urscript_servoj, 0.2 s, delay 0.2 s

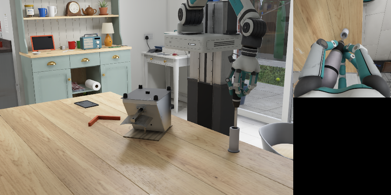R joints -71 51 79 -11 52 -39, 298 578 245, 12 -9 -99, -44 89 -14, 17, tips 0 -32 149, 15 -3 145, 5 5 140, -5 9 141, -17 3 145. Torso joints 835. Base. Camera 1339 1481 571, -54 -81 -24, -83 56 -2
servoj([-1.2393, 0.8985, 1.3855, -0.1859, 0.9090, -0.6796])
rq_move(228)
set_thumb([0.000, -0.032, 0.149])
set_index([0.015, -0.003, 0.145])
set_middle([0.005, 0.005, 0.140])
set_ring([-0.005, 0.009, 0.141])
set_little([-0.017, 0.003, 0.145])
set_torso([0.835])
set_base([0.000, 0.000, 0.0000])

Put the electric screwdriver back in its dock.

servoj([-1.2406, 0.9719, 1.3818, -0.2047, 0.8414, -0.6547])
rq_move(252)
set_thumb([-0.001, 0.003, 0.131])
set_index([0.003, -0.003, 0.139])
set_middle([-0.004, -0.001, 0.134])
set_ring([0.004, -0.005, 0.130])
set_little([0.008, -0.017, 0.132])
set_base([0.000, 0.000, -0.0001])
